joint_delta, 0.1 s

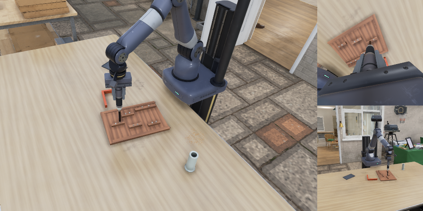R joints -11 37 81 -1 62 -59, 529 91 957, 0 0 -100, 94 -34 0, 30. Torso joints 500. Base. Camera 844 817 1641, -44 -59 -68, -84 54 8

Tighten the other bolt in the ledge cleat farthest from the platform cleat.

R501502502500496499471 B500500500
